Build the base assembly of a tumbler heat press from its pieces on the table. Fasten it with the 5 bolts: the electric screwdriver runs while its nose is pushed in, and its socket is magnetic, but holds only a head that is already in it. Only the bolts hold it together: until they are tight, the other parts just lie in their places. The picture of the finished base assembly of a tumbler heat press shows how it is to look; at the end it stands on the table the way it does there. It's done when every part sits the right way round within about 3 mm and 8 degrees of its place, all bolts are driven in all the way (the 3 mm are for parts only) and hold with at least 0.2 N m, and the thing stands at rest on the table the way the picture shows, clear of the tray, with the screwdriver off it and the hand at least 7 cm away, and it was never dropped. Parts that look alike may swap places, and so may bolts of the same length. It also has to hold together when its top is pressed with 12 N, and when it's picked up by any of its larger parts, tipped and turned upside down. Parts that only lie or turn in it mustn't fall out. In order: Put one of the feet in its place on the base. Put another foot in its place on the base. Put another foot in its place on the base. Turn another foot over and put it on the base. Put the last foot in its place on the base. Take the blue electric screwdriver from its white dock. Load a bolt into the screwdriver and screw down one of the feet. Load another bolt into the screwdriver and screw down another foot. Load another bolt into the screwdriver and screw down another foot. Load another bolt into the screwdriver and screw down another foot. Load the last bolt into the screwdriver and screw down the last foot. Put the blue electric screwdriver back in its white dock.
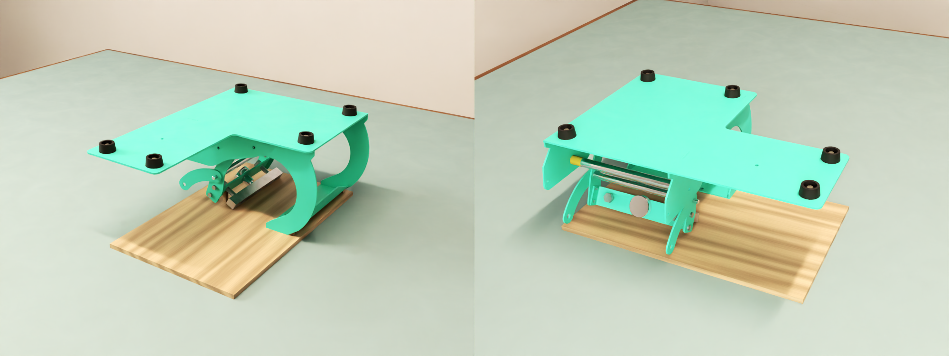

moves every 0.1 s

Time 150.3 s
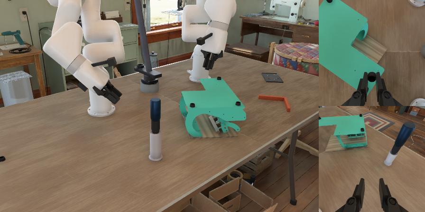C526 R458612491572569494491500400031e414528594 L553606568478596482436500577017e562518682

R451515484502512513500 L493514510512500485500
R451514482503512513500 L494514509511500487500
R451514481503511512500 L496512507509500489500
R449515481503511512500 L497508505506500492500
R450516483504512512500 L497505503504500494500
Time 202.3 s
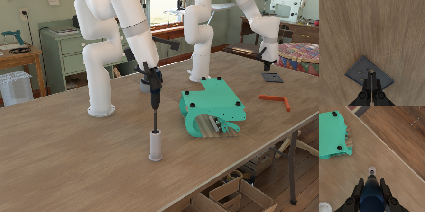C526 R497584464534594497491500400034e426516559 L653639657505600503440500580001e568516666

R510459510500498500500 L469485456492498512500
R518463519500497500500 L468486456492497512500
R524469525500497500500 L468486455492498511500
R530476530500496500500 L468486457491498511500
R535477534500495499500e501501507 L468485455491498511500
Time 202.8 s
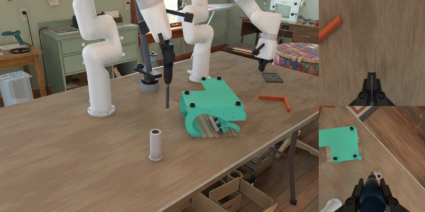C526 R509567477534594499497500400034e424516563 L637631634486598488436500577001e561516674

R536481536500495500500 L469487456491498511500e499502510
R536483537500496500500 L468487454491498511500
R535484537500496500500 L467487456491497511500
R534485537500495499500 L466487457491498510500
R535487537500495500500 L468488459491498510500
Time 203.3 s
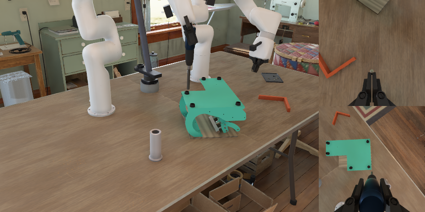C526 R528559497534594502505500400034e425516564 L620625610469591473433500574001e560517678

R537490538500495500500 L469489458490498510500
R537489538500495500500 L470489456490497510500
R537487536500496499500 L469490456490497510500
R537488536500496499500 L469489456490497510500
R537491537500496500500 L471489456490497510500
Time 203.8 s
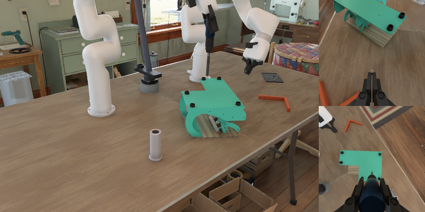C526 R548553518534594504513500401034e431515561 L604619587456578456429500571001e563517677

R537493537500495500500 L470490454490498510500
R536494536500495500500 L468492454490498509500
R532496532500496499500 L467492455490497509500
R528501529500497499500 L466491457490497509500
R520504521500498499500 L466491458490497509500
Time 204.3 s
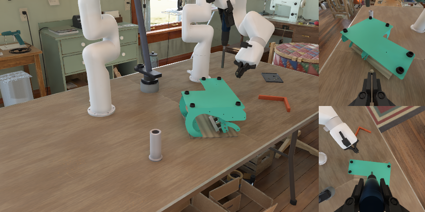C526 R564552535534594507520500402034e441516555 L587614564446562443427499568001e566516668

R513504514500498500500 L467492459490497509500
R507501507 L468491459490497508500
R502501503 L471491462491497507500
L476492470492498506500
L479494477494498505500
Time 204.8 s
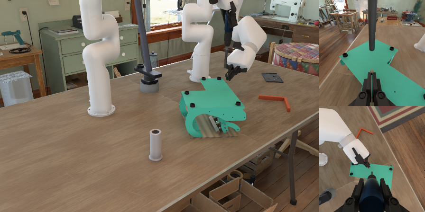C526 R567553538533594507522500402034e443516555 L572610545442545432424500565001e566516657

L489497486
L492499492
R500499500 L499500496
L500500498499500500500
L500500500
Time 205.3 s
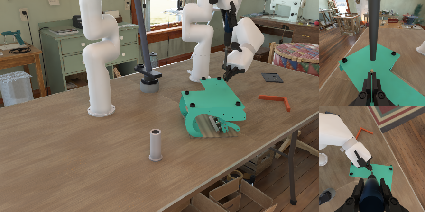C526 R567553538533594507522500402034e443516555 L570609541442543431424500565001e565516654

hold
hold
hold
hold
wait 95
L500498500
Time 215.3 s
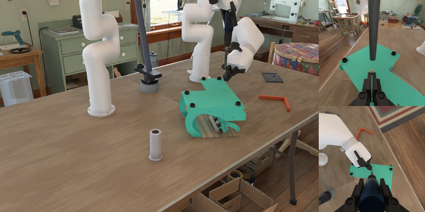C526 R567553538533594507522500402034e443516554 L570609542442543431424500564001e565516654

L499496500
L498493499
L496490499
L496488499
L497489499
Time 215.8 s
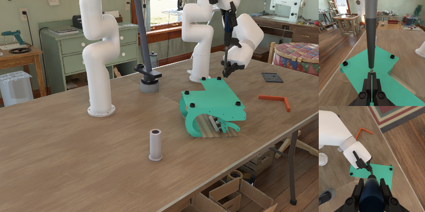C526 R567553538533594507522500402034e443516554 L568605541442543431424500564001e565515658

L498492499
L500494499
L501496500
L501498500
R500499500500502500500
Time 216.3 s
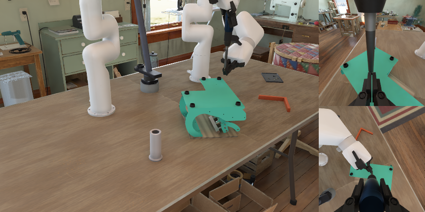C526 R567553538534594507521500402034e443516555 L568602541442543431424500565001e565515660

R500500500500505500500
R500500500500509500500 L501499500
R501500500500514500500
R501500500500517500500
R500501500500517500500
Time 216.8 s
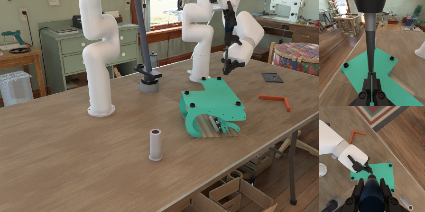C526 R567553538534594500499500400034e443516555 L569602541442543431424500565001e565515660

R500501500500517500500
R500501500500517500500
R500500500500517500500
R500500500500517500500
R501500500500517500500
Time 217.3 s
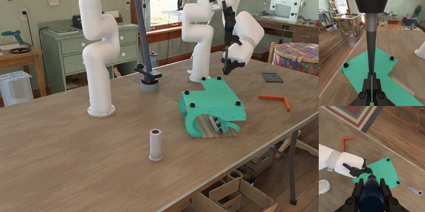C526 R567553538533594490470500405034e443516556 L568602541442543431424500565002e565515660

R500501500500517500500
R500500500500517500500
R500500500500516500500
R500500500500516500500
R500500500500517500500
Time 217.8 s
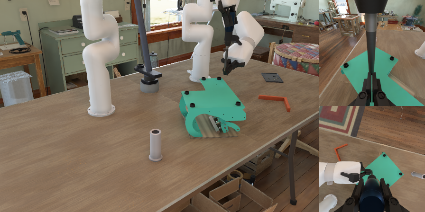C526 R567553538528594479440500420034e445516555 L568602541442543431424500565002e565515660

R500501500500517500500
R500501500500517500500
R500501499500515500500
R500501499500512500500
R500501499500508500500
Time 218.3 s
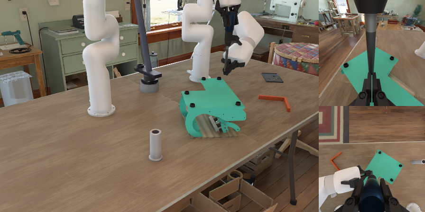C526 R567553537521594473420500439034e449517554 L568602541442543431424500564001e565515660

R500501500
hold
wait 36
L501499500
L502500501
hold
